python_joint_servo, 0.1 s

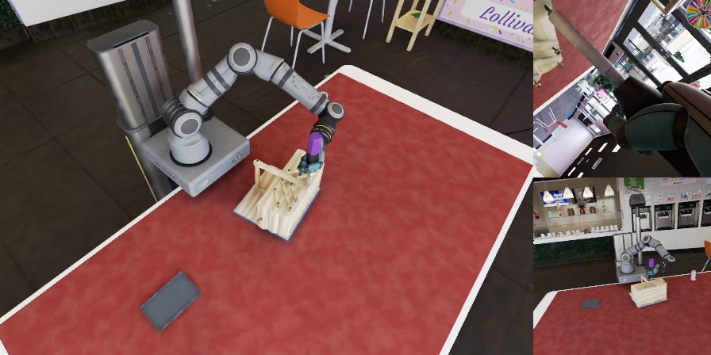R joints -75 52 -53 86 -39 83 24, 451 90 267, -35 -93 -12, 94 -34 -10, 0, tips 31 55 85, 16 29 62, 4 27 61. Torso joints 516. Base. Camera 761 -390 946, -40 46 -79, 74 67 1
arm.servo_j([-1.318, 0.899, -0.921, 1.500, -0.684, 1.457, 0.426])
arm.gripper.move(0.000)
arm.move_thumb(0.031, 0.055, 0.085)
arm.move_index(0.016, 0.029, 0.062)
arm.move_middle(0.004, 0.027, 0.061)
torso.move(0.516)
base.move(0.000, 0.000, 0.000)

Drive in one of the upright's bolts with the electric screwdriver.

arm.servo_j([-1.318, 0.896, -0.922, 1.501, -0.683, 1.456, 0.428])
arm.move_thumb(0.029, 0.064, 0.079)
arm.move_index(0.018, 0.037, 0.042)
arm.move_middle(0.005, 0.036, 0.045)
